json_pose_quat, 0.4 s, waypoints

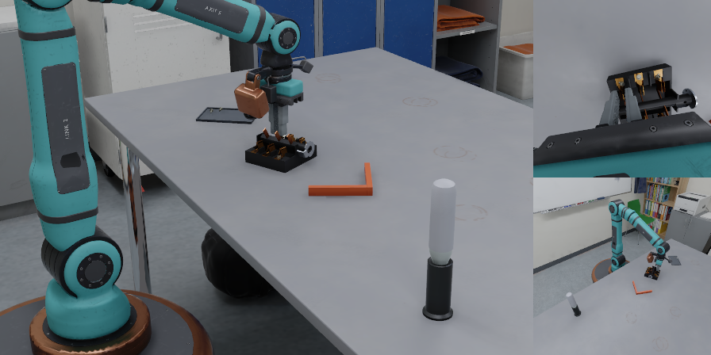R 511 -232 56, 0 1 -100, -16 -99 -1, 12. Base. Camera -1161 -1178 764, 79 47 -40, 49 -87 -3
{"arm": {"position": [0.511, -0.232, 0.056], "rotation": [0.004, -0.997, 0.080, 0.002], "gripper": 0.012}, "base": [0.000, 0.000, 0.000]}

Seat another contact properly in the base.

{"arm": {"position": [0.511, -0.231, 0.053], "rotation": [0.006, -0.997, 0.080, -0.002], "gripper": 0.009}}
